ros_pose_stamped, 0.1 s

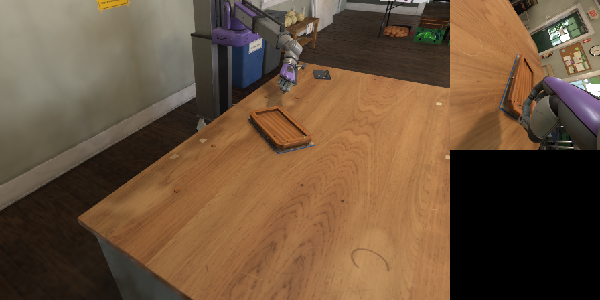R 666 -571 90, -28 -35 -90, 62 -77 11, 0, tips 18 44 102, 19 54 103, 7 33 70, -8 29 64, -17 31 57. Base. Camera 1205 -1810 698, -47 67 -58, 82 57 -2
pose: {position: {x: 0.6659, y: -0.5711, z: 0.0895}, orientation: {x: 0.922, y: 0.312, z: -0.192, w: 0.125}}
gripper: {position: 0.0000}
thumb: {thumb_x: 0.0179, thumb_y: 0.0438, thumb_z: 0.1018}
index: {index_x: 0.0194, index_y: 0.0543, index_z: 0.1033}
middle: {middle_x: 0.0067, middle_y: 0.0328, middle_z: 0.0702}
ring: {ring_x: -0.0079, ring_y: 0.0290, ring_z: 0.0641}
little: {little_x: -0.0171, little_y: 0.0311, little_z: 0.0566}
base: {forward: 0.0000, left: 0.0000, turn_left: 0.000}

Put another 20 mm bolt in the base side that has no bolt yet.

pose: {position: {x: 0.6566, y: -0.6204, z: 0.0769}, orientation: {x: 0.852, y: 0.414, z: -0.276, w: 0.165}}
thumb: {thumb_x: 0.0186, thumb_y: 0.0476, thumb_z: 0.0992}
index: {index_x: 0.0201, index_y: 0.0511, index_z: 0.1007}
middle: {middle_x: 0.0066, middle_y: 0.0328, middle_z: 0.0705}
ring: {ring_x: -0.0081, ring_y: 0.0292, ring_z: 0.0629}
little: {little_x: -0.0166, little_y: 0.0311, little_z: 0.0571}
